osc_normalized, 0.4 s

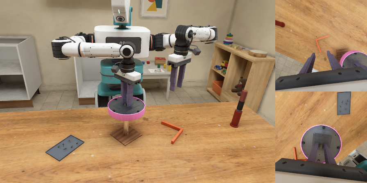R 452 -17 196, 0 0 -100, -81 -59 1, 25. L 440 229 268, 0 0 -100, 59 -81 0, 52. Base. Camera 1258 -123 655, -88 17 -44, 17 98 4

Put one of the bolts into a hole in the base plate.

[0.033, -0.128, 0.198, -0.001, 0.000, 0.069, 0.50, 0.000, 0.000, 0.000, 0.000, 0.000, 0.000, 0.18, 0.000, 0.000, 0.000]
